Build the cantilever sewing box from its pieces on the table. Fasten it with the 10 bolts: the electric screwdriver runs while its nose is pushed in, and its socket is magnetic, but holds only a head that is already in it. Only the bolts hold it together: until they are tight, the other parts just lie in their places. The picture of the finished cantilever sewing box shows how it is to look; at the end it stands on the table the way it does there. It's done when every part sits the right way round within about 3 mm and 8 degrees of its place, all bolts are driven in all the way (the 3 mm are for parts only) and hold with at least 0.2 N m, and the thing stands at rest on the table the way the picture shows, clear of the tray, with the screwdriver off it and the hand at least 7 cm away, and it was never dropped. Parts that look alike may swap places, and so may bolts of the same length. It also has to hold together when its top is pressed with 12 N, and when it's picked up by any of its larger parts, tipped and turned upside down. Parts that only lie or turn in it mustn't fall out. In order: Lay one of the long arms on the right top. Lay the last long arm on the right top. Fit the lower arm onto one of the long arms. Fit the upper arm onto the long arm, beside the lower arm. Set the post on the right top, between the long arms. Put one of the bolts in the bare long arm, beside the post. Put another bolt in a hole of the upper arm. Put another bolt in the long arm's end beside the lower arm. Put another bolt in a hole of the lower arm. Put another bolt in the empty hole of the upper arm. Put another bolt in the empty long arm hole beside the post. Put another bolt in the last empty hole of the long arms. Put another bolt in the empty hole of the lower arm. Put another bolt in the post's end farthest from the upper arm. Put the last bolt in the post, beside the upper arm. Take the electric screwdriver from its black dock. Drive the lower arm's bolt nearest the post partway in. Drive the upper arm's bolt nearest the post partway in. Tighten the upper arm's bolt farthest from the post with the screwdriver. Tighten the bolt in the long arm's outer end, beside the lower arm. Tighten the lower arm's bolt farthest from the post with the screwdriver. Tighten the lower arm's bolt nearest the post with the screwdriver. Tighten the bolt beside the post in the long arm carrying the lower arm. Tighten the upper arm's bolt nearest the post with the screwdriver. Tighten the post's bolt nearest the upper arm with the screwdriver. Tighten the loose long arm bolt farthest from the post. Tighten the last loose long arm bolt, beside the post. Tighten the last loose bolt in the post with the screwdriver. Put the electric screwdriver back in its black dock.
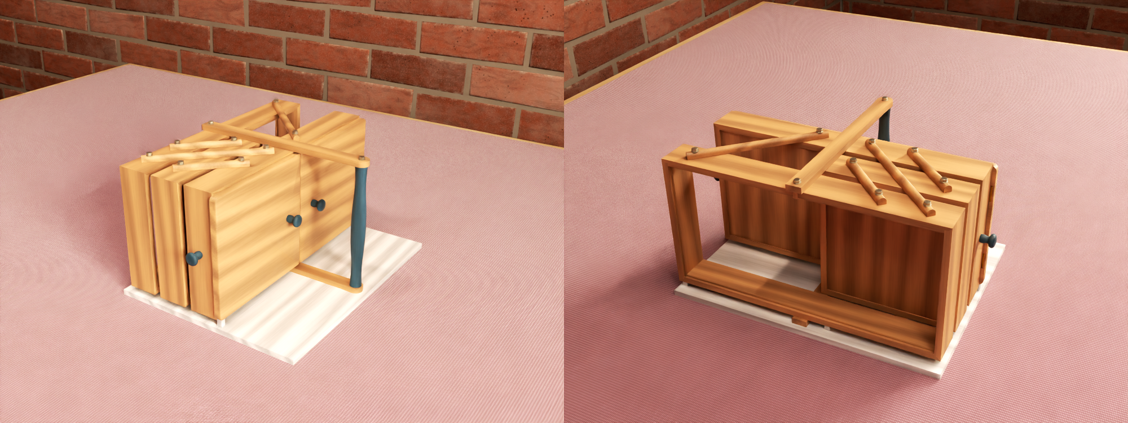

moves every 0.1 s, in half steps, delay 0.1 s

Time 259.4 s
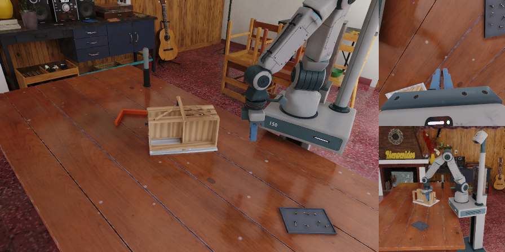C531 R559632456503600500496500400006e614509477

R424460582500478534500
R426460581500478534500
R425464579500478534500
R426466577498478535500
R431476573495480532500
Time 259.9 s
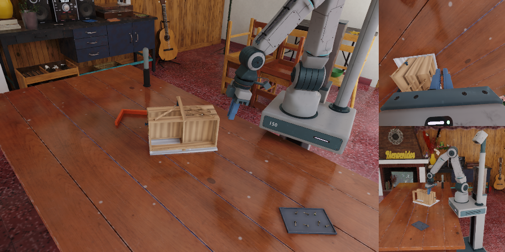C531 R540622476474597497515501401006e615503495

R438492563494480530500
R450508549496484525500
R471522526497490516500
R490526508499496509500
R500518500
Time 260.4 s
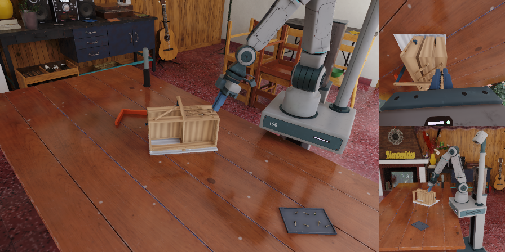C531 R530624486458590489526501404006e609503502

hold
hold
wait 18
R499506503
R500512504
R500514506
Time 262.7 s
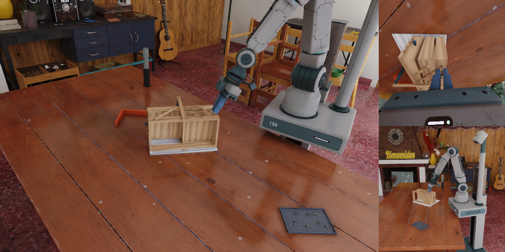C531 R530626486458590489527501404006e607503502

R501510502
R502506499
R501506497
hold
hold
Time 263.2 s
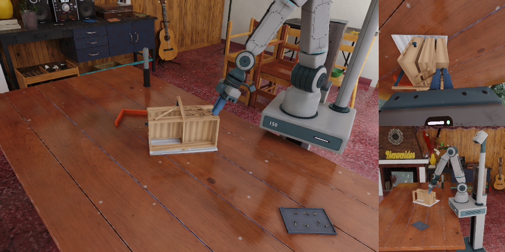C531 R530628487457590489526501404006e605503503

hold
hold
hold
hold
hold
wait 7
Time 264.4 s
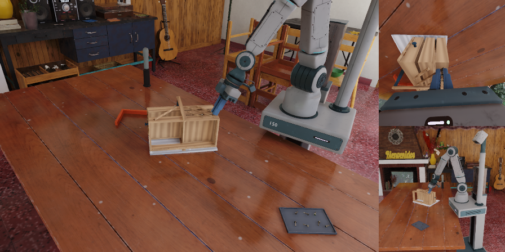C531 R530628487457590489526501404006e606504503

R499502498
hold
hold
R499502498
hold
R500502500
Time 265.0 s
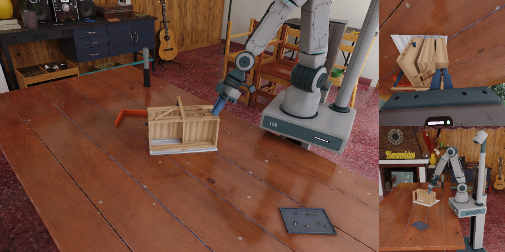C531 R530628486458590489526501404006e605504502

hold
R501500502
hold
hold
hold
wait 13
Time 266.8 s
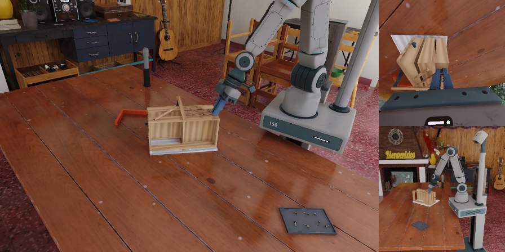C531 R530628487458590489527501404006e605504503

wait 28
R500502500
R500504500
R500504500
R502504499500500500505
hold
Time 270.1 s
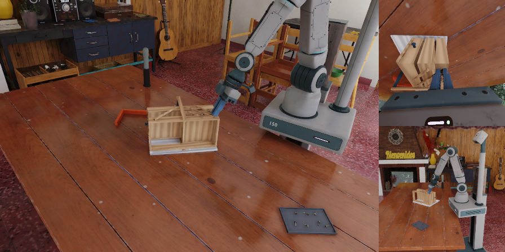C531 R530629486458590489527501404010e604504503

R500498500
R500484500
R502472499500500496500
R507464495503498486500
R511466494507498474500
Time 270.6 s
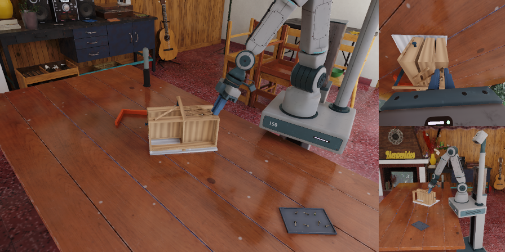C531 R531625486460591489527501404011e609503501

R520478484511500466500
R529494470512502464500
R535504457512500464500
R540508453511498462500
R540510453511498462500
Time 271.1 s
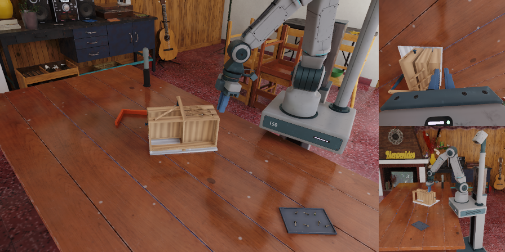C531 R537622480488599498528502404011e608506490

R540514453509498462500
R541516450509500462500
R543518448511500462500
R543520443511498462500e468544431
R545524438509498462500
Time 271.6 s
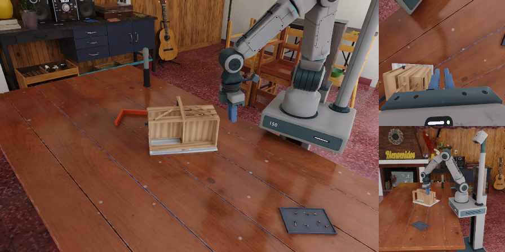C531 R548626467521597508529502404011e601514475

R547524438509498462500
R549522437511498462500
R552522434511498462500
R555526429511498462500
R559530423509498462500
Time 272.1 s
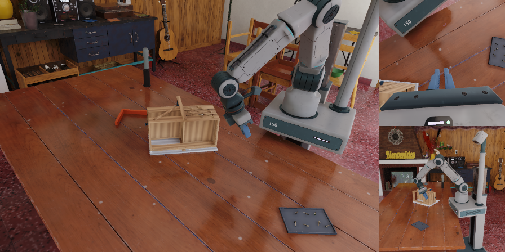C531 R560632451551584518531501405011e593527460

R559534418510498464500
R560534416510498469500e486572439
R560534414509498471500
R561534411508496476500
R558534410506496483500
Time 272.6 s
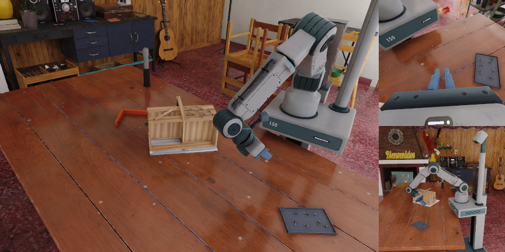C531 R576640429572564526534501406011e590545445

R556534411503498490500
R555534411500498496500
R551536413499496498500
R552538410499496498500
R555538411499496498500e525564463
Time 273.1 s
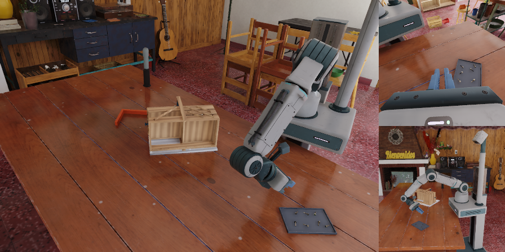C531 R590649407575558531538501407011e593560435

R555538413500496500500
R553538414498496501500
R547534421498496501500
R534528443
R520522467
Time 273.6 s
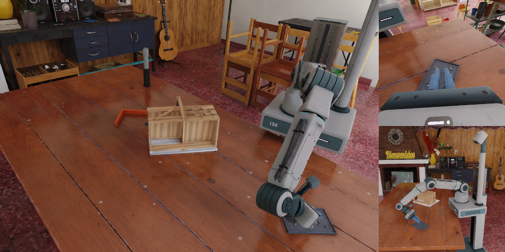C531 R603658385574557534542501409011e598577428

R506514487
hold
hold
R500498500
hold
